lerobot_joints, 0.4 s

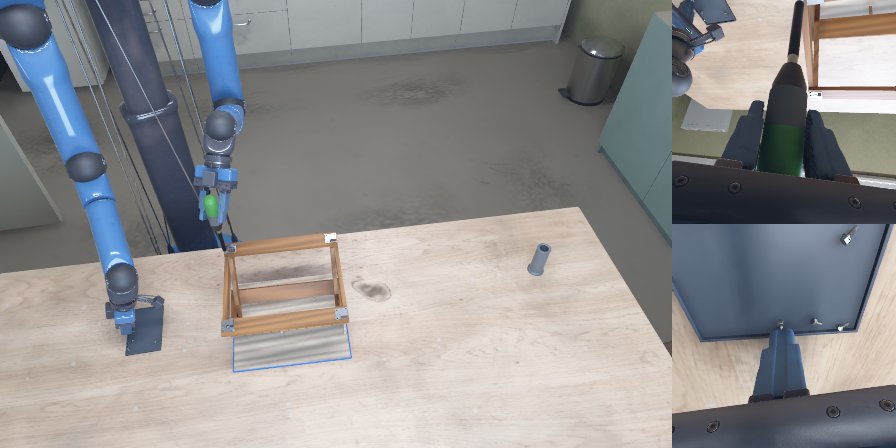R joints 3 12 58 -15 -71 102, 464 -293 784, -4 -25 -97, 98 -18 0, 0. L joints -19 -1 125 14 -86 -18, 487 22 1108, 49 -41 -76, 65 76 0, 38. Torso joints 832. Base. Camera 1428 -93 2051, -60 29 -74, 46 89 -3
{"right_j1.pos": 3.2, "right_j2.pos": 11.6, "right_j3.pos": 57.6, "right_j4.pos": -15.5, "right_j5.pos": -71.1, "right_j6.pos": 102.3, "right_grip.pos": 0, "left_j1.pos": -18.8, "left_j2.pos": -1.2, "left_j3.pos": 125.1, "left_j4.pos": 13.5, "left_j5.pos": -85.8, "left_j6.pos": -17.8, "left_grip.pos": 40, "t1.pos": 832.0, "forward.pos": 0.0, "left.pos": 0.0, "turn_left.pos": 0.0}

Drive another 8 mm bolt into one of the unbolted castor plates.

{"right_j1.pos": 1.5, "right_j2.pos": 12.1, "right_j3.pos": 56.4, "right_j4.pos": -15.4, "right_j5.pos": -70.9, "right_j6.pos": 104.1, "right_grip.pos": 0, "left_j1.pos": -18.8, "left_j2.pos": -1.5, "left_j3.pos": 124.9, "left_j4.pos": 13.6, "left_j5.pos": -85.3, "left_j6.pos": -18.0, "left_grip.pos": 30, "t1.pos": 832.1, "forward.pos": -0.1, "left.pos": -0.1, "turn_left.pos": 0.0}
